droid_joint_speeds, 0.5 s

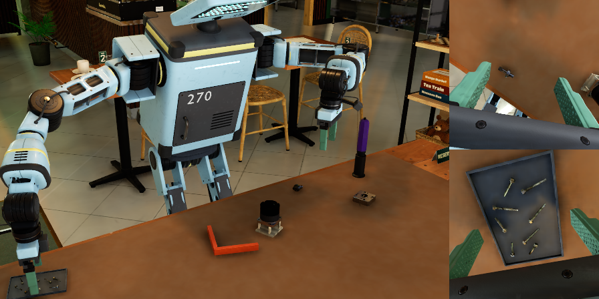R joints 89 75 -106 56 108 -58 82, 374 -698 33, 0 1 -100, -96 28 1, 110. L joints 106 54 -89 117 88 -90 92, 430 247 224, 0 0 -100, 50 -87 0, 80. Torso joints 465. Camera 1559 -826 870, -78 47 -40, 52 86 -1

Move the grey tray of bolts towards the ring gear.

[-0.10, -0.08, 0.01, -0.10, 0.08, 0.07, -0.05, 0.00, 0.00, 0.00, 0.00, 0.00, 0.00, 0.00, 0.00, 0.27, 0.000]
